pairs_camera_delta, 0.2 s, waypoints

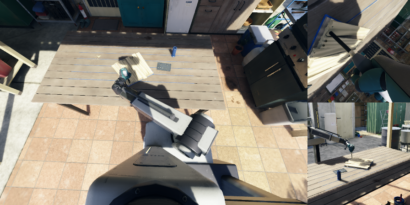R -195 -270 885, 71 -61 36, -70 -52 49, 0, tips 36 66 101, 19 32 74, 6 29 74, -8 26 69, -20 27 68. Base. Camera 884, 0 -36 -93

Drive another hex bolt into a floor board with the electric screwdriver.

position x=+1 y=+2 z=-1 rotation rx=+0.1 ry=+0.7 rz=+2.8 thumb thumb_x=-2 thumb_y=+3 thumb_z=-1 index index_x=+0 index_y=-1 index_z=-4 middle middle_x=+0 middle_y=+0 middle_z=-1 ring ring_x=+0 ring_y=+3 ring_z=-16 little little_x=+2 little_y=+0 little_z=-16 | base forward=+0 left=+0 turn_left=+0.0
